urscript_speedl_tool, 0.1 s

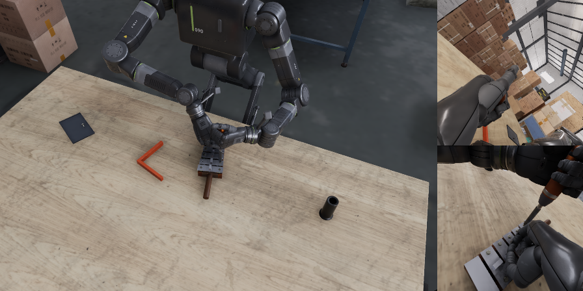R -5 1037 870, 24 97 9, 38 -1 -92, 0, tips 17 40 105, 20 50 107, 7 45 64, -10 42 57, -22 41 52. L -33 858 804, -87 -17 47, 46 11 88, 0, tips 68 -94 79, 22 -33 69, 5 -29 60, -12 -28 58, -29 -50 72. Base. Camera 1083, 1 77 64, 100 -1 0

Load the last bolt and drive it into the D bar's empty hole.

speedl(in_tool([0.000, 0.000, 0.000, 0.00, 0.00, 0.00]), a=5) # right
rq_move(255) # right
set_thumb([0.000, 0.000, 0.000]) # right
set_index([0.000, 0.000, 0.000]) # right
set_middle([0.000, 0.000, 0.000]) # right
set_ring([0.000, 0.000, 0.000]) # right
set_little([0.000, 0.000, 0.000]) # right
speedl(in_tool([0.023, -0.006, 0.002, 0.00, 0.00, 0.00]), a=5) # left
rq_move(255) # left
set_thumb([0.000, 0.000, 0.000]) # left
set_index([0.000, 0.000, 0.000]) # left
set_middle([0.000, 0.000, 0.000]) # left
set_ring([0.000, 0.000, 0.000]) # left
set_little([0.000, 0.000, 0.000]) # left
set_base([0.000, 0.000, 0.00])
